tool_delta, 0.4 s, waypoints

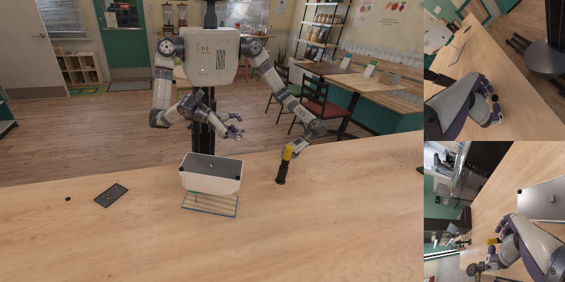R 129 377 689, 97 4 24, 17 57 -81, 19, tips 17 23 107, 17 71 108, 6 43 74, -10 40 66, -21 39 60. L 433 691 897, 0 100 0, 97 0 25, 17, tips 17 -25 107, 17 -69 108, 7 -44 74, -10 -40 66, -21 -39 59. Base. Camera 687, 1 55 84, 100 -2 0

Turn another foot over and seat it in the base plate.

R500500500500500500499t500500500m500500499r500500499l500500500 L500500500500500500492t500496500i501509500m500500500r500500500l500500500
